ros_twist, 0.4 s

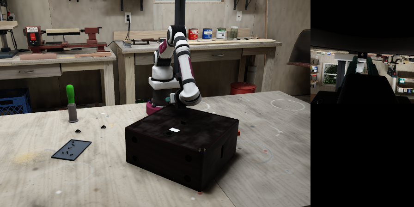R 250 -31 159, -93 0 -36, -1 -100 0, 23. Camera 1333 -389 553, -91 24 -34, 26 97 0

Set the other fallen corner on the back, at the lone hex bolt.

twist: {linear: {x: 0.019, y: -0.003, z: -0.016}, angular: {x: 0.00, y: 0.00, z: 0.00}}
gripper: {position: 0.000}
